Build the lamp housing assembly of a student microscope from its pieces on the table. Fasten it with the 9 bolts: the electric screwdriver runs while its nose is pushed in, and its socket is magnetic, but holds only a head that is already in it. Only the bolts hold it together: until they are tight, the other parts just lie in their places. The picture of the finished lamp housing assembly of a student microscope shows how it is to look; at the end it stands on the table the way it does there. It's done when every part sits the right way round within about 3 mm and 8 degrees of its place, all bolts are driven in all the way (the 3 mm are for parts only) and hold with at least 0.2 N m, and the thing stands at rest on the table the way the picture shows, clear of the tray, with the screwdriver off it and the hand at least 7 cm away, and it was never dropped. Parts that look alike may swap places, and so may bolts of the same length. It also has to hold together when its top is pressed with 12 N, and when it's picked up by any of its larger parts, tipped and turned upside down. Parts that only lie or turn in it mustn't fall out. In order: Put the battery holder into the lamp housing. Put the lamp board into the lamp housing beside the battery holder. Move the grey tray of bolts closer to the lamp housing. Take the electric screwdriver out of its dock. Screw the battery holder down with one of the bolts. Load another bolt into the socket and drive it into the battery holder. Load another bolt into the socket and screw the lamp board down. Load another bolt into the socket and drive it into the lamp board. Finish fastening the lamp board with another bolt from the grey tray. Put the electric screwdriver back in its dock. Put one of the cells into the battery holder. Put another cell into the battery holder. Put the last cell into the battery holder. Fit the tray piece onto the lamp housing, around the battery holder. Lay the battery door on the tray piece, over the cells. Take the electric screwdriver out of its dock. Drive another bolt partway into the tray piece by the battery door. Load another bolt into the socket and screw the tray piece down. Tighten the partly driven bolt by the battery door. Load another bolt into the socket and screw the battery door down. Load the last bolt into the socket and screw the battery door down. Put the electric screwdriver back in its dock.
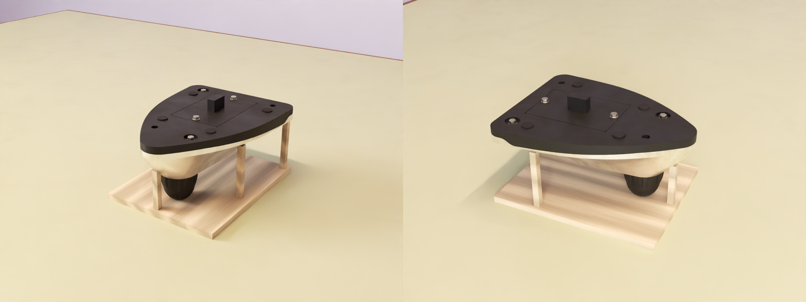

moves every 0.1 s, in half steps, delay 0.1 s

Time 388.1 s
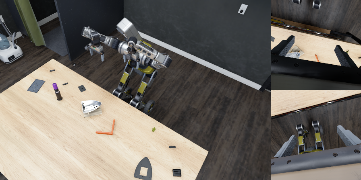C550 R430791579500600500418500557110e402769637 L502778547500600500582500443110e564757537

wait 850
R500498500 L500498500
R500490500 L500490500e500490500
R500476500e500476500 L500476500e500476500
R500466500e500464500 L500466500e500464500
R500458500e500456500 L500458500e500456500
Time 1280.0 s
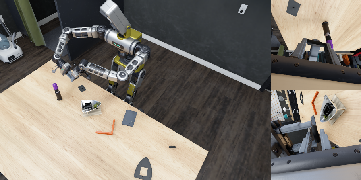C550 R389806528567549444450586515023e363769630 L389805528452586513445482419049e485772506

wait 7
R494496504500500500505
R487490513
R479482521500502500509
R469476527
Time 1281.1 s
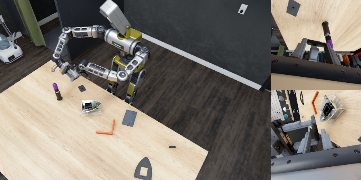C550 R387804530567549443450586515036e363768631 L389805528452586514444482419049e485772506

R465474529500500500504
R467476527
R473478523500500500504
R481484517
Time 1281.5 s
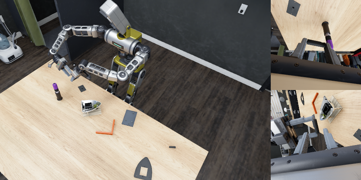C550 R381799535566549443450586515040e363767636 L389805529452586514444482419049e485772506

R488492510
hold
hold
hold
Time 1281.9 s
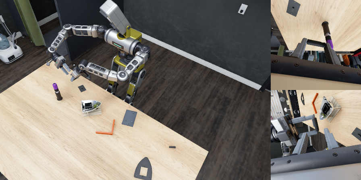C550 R378797538566549443450586515044e363766638 L389805528452586514445482419049e485772506

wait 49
L502502498
L506508492496504496500
L513518481494510492500
L525532471490516488500
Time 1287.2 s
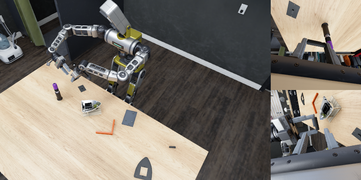C550 R378797538566549443450586515044e363766638 L390806527454588513442481421049e485772506

L536548458483522485500
L542558448481528481500
L548564442481532477500
L552568440481534477500
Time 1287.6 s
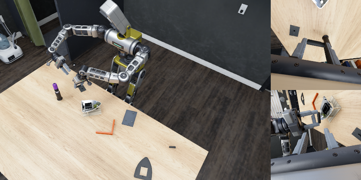C550 R378797538566549443450586515044e363766638 L398817517467594509426481435049e487773505

L551568438481534477500
L549566438483534475500
L548562442485534475500
L542554448489530478500
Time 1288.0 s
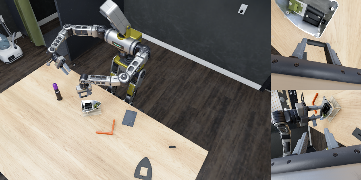C550 R378797538566549443450585515044e363766638 L409832504487599502409489459049e489776504

L534544459491526482500
L523530471493518486500
L511518484496510492500
L506508494498504496500
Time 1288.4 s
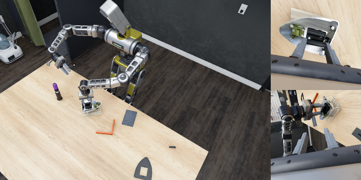C550 R378797538566549443450585515044e363766638 L416840496499600498403499475049e487778506

hold
hold
L498498500
hold
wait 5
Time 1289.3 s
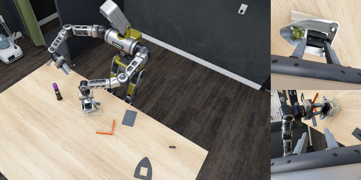C550 R378797538566549443450586515044e363766638 L416841495501600497403500477049e487778506

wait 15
L500504500500500496500
L502508500500500494500
L502510500
L500508500
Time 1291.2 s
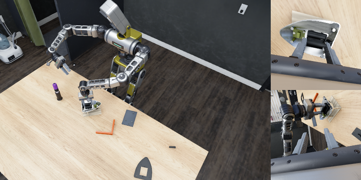C550 R378797538566549443450586515044e363766638 L416842495503600497403502477049e486778507

L500508500
L500506500
L500506500
hold
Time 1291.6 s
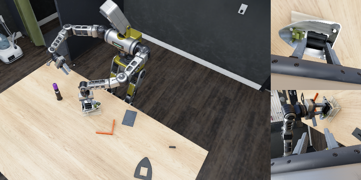C550 R378797538566549443450586515044e363766638 L417844495503600497403502477049e485779507

L500504500500500502500
L498504500498500504500e508496492
Re500494500 L500504500
R500498500 L500504498500500502500
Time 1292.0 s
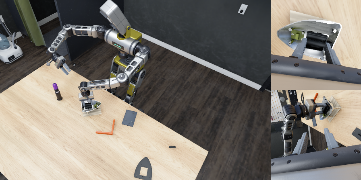C550 R378797538566549443450586515044e363766638 L416845495502600497403501477049e486779507

hold
L500504500
hold
L500502500
hold
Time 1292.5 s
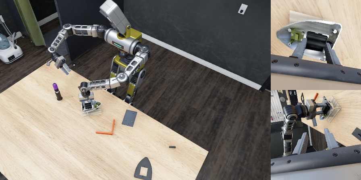C550 R378797538566549443450586515044e363765638 L416846495501600497403500477049e486778507

hold
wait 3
L500500500500500500507
hold
hold
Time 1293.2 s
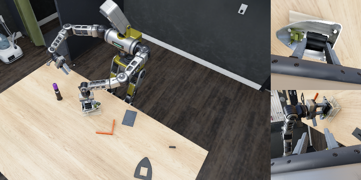C550 R378797538566549443450586515044e363765638 L416846495501600497403500477049e486778507

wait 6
L500498500
L500498500500500500497
L500494500
L500492500502500500500
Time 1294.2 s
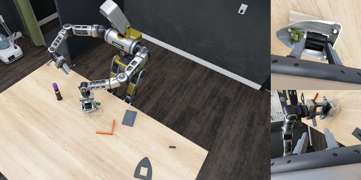C550 R378797538566549443450586515044e363765638 L416846495501600497403500477056e486778507

L500496500504500502497
L500500500506500502500
L500506502504500502497
L500510502
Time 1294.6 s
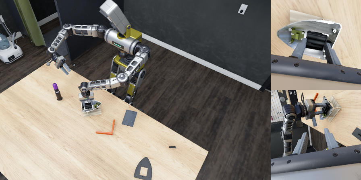C550 R378797538566549443450586515044e363765638 L416845495500600499403500477050e487778506

L502508500500500500497
L500506500
L500504500500500500497
hold
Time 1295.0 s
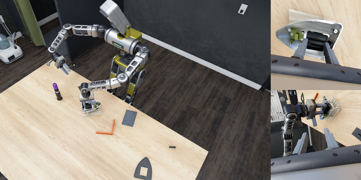C550 R378797538566549443450586515044e363765638 L416846495500600500403500477044e487779507

hold
hold
hold
hold
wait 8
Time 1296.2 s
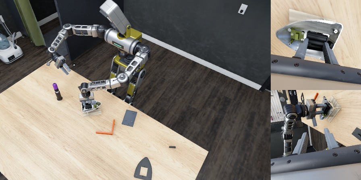C550 R378797538566549443450586515044e363765638 L416846495500600500403500477041e487779507

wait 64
L500502498
L500500498
L500492500
L500482500
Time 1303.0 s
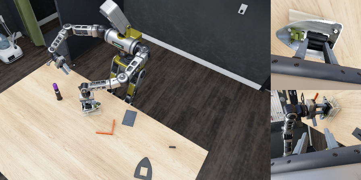C550 R378797538566549443450586515044e363765638 L416846495500600500403500477041e487779507

L504472498
L508466494502504500504
L519464483504510500500
L535466473504514498505
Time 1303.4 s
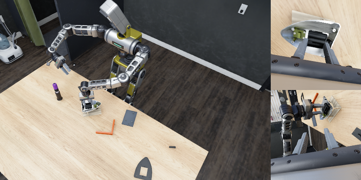C550 R378797538566549443450586515044e363765638 L417841495499600500403500477044e489776505

L552472460506520498500
L566482451508528500500
L574496445510530500500
L576510443510530498504e551496480
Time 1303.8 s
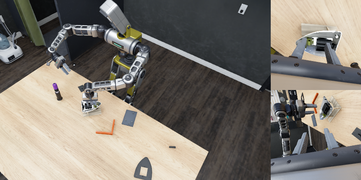C550 R378797538566548443450586515044e363765638 L426835488500600504400501490050e498774499

L574522443510530498500
L570532445508530500504
L562540451508526502500
L550540460506522502500
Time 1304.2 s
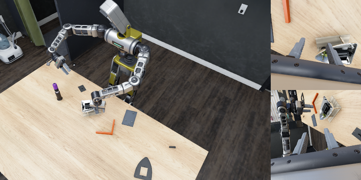C550 R378797538566549443450586515044e363765638 L445839474503599511401501517058e509775496

L537534470504516500500
L523526481502510500500
L510516490502506500500
L504506496
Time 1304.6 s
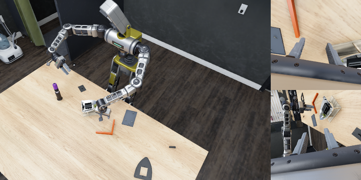C550 R378797538566549443450586515044e363765638 L453846467504599515404500529058e512778496

hold
hold
hold
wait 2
R502500498500498500500 L502500500 B497500504
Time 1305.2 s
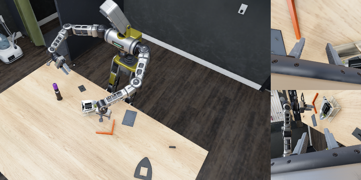C550 R378797538566549443450586515044e363765638 L454847467505599515405500530058e511779496

R506500492 L512500498500498500500 B492500512
R513498483500496500500 L524500495500494500500 B486500521
R519498475500494500500 L534500493500492500500 B481499529
R521500473500492500500 L536500495500492500500 B476499536
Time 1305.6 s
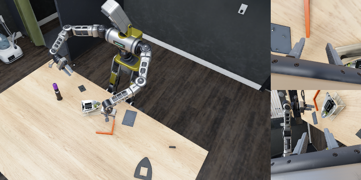C550 R386797534570548448450586512044e364765634 L466847468504599515403500523058e520779499

R519500475498492500500 L536500496500494500500 B471499544
R521500477498494500500 L538498496500494500500 B467499551
R523498479500494500500 L536498496500494500500 B463498557
R523500481500494502500 L532500499500494500500e532492501 B459497563
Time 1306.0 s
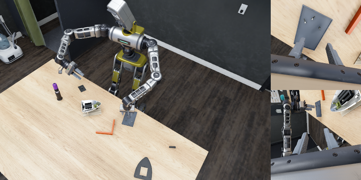C550 R410797526579548463449586501044e369766620 L502847477501599516400500504058e548779515

R521500485500496502500e507498476 L528500503500494500500 B455497568
R519498487500496500500 L526498503500494500500e526496505 B452497572
R518498489e507498482 L522500505 B451497575
R516502491500498500500 L520502505500498500500 B449496578
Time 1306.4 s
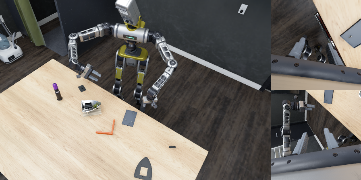C550 R444798527586549484450586488044e381767607 L545847503496599515402500478058e582777548

R512496494498498500500 L514496503500496500500 B448496580
R508502500500498500500 L510500508 B447496581
R504500498500498500500 L506500504 B448496580
L502500500 B448496579
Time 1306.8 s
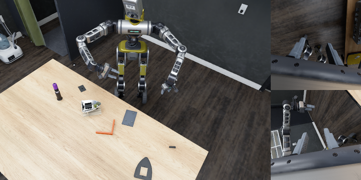C550 R480797538587548507455586475044e398767599 L584847542492599514412500453058e608777595

R498500500 L496500498 B449496577
R494500502500502500500 L494498496 B451497575
R490500500 L492500494500502500500 B454497571
R486502499500502500500 L490500490500504500500 B457497567
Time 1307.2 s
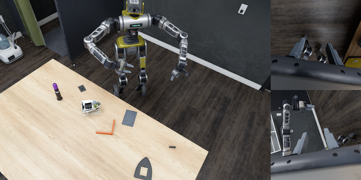C550 R506797557583548527462585465044e413767597 L607847585489599512425500434058e618777643

R482500497500504500500 L485500487500504500500 B460498562
R478500497500506500500 L483500483500504500500 B464498556
R476500497500506500500 L483500479500504500500 B468499549
R472500495500504500500 L481500475500506498500 B472499542
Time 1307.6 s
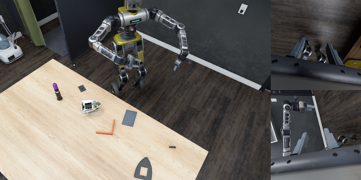C550 R519797573578549539467585460044e423767600 L615847615487599510435499424058e616777680

R472500493500506500500 L481500473500506498500 B477499534
R470502491500506500500 L479500473500506500500 B483499526
R468502491500506500500 L479500471500506500500 B488500518
R468502491500508500500 L479502469500508500500 B494500510
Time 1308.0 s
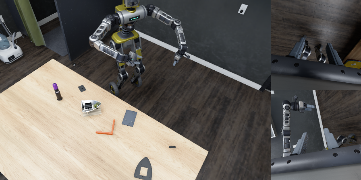C550 R522797584576549544470585458044e424766604 L614847632487599509440499420058e610778697

R468500493500508500500 L479502469500508500500 B500500503
R472500493502506500500 L483500473502506500500 B506500500
R482502495 L487500481502504500500 B512500500
R492500496500502500500 L494502490500502500500 B519500500
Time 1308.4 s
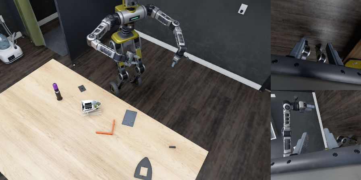C550 R517797583577548541468586459044e419766606 L611847627488599510437500422058e606778692

R498500498 L500502496 B526501500
R498502498 L500502496 B533501500
B539500500
B545499500
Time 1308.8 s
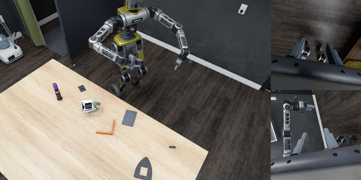C550 R523797572578549540468585459044e423766597 L618847615488599510437500423058e611778681

L500500500 B550500500
B554500500
B558500501
B562500501
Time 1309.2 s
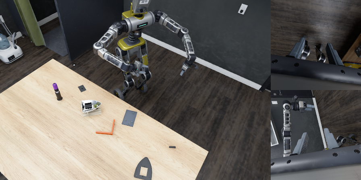C550 R533797555578549540468585459044e435766579 L628847599488599510437500423058e623778663

B565500500
B568500500
B570500500
B571500500
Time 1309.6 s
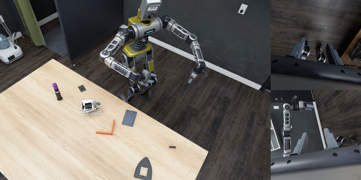C550 R551797528578549540468585459044e451766555 L646847571488599510437500423058e638778639

B571500500
B570500500
B569500500
B567500500
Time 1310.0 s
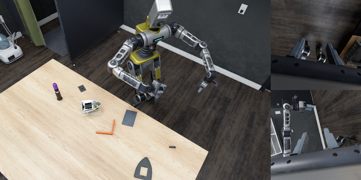C550 R568797501578549540468585459044e468766528 L663847545488599510437500423058e656778612

B565500500
B562500500
B559500500
B555500500
